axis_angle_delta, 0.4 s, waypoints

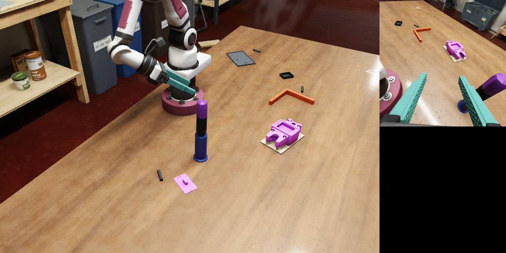R 128 -164 965, 63 54 -56, 70 -71 10, 62. Camera 630 -968 1528, -42 68 -61, 85 53 0

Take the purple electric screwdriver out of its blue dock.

position: 1.1 -4.1 -3.4; rotation: 0.47 0.04 -0.88 14.4
